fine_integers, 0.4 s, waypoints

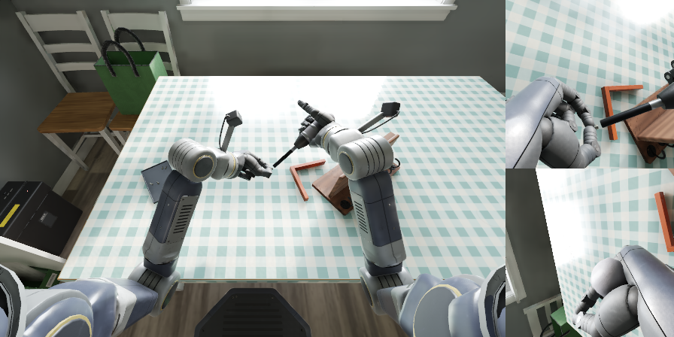R 563 -136 251, 82 57 10, 39 -42 -82, 0, tips 16 22 124, 21 27 114, 6 42 76, -10 38 75, -22 37 73. L 436 -49 145, -10 -85 -52, -85 -20 50, 0, tips 18 -39 106, 20 -52 108, 6 -44 66, -10 -42 59, -22 -40 54. Base. Head 0 53. Camera 107 -1 598, 60 0 -80, 0 -100 0
56269,-13589,25102,-15809,2914,-12474,0,1565,2163,12394,2125,2728,11397,580,4209,7595,-969,3762,7452,-2218,3652,7321,43555,-4926,14496,18512,-11009,4930,0,1763,-3907,10592,1963,-5162,10799,643,-4370,6613,-993,-4180,5872,-2161,-4032,5356,0,0,0,2,9252

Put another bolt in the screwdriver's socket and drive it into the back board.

56036,-13305,24952,-15863,2948,-12427,0,2257,4661,11700,2512,1048,9856,583,4261,7280,-994,4006,6635,-2112,3930,5963,43542,-4924,14504,18511,-11010,4932,0,1769,-4115,10486,1928,-4897,10672,639,-4376,6663,-1010,-4131,5916,-2131,-4033,5346,3,2,-1,-6,9250
